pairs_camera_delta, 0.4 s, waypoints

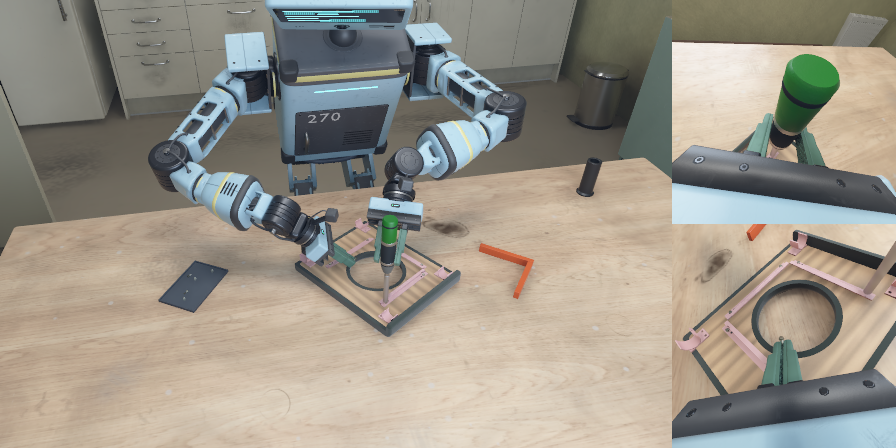R 31 87 1279, 73 51 46, 9 59 -80, 2. L 105 69 1098, -20 93 -31, -97 -14 21, 31. Base. Camera 876, -1 -80 -60

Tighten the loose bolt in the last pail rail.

R: position x=+0 y=+3 z=+2 rotation rx=+0.1 ry=-0.3 rz=+0.2 grip=-2 | L: position x=+1 y=+8 z=+5 rotation rx=+0.3 ry=-0.1 rz=+0.0 grip=-31 | base forward=+0 left=+0 turn_left=+0.0
